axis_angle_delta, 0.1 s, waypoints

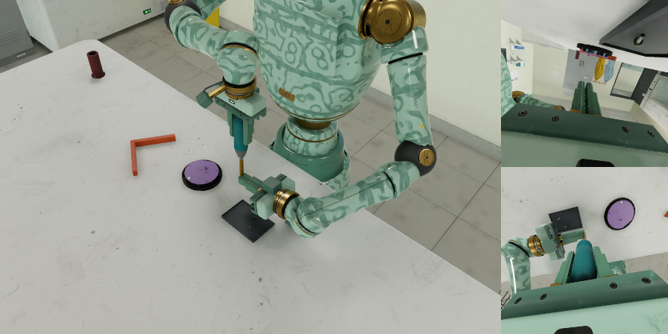R 461 115 984, -1 0 -100, 0 -100 0, 33. L 460 125 841, 0 -99 -14, 100 0 -1, 3. Camera 989 649 1630, -51 -49 -71, -69 72 0

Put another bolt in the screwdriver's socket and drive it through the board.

right position: -0.1 0.0 -0.4; rotation: 0.45 -0.89 0.00 0.5; gripper: 2.3
left position: 0.1 -0.1 0.2; rotation: -1.00 -0.06 0.03 5.4; gripper: 0.5
